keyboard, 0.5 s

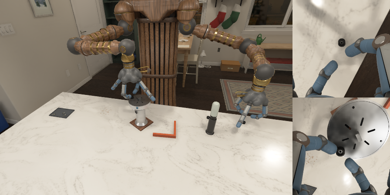R -106 477 790, 0 100 0, -49 0 -87, 30, tips 0 -25 163, 142 0 161, 0 25 163, -145 0 158. L 579 613 730, 0 100 1, -68 0 73, 30, tips 0 24 163, 145 0 159, 0 -25 163, -146 0 157. Base. Camera 1434, -2 53 85, 100 5 0

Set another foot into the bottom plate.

R> a84 r19 w19 e12 x28 thumb 0 14 -8 index -9 0 8 middle 0 -20 -13 ring 7 0 6
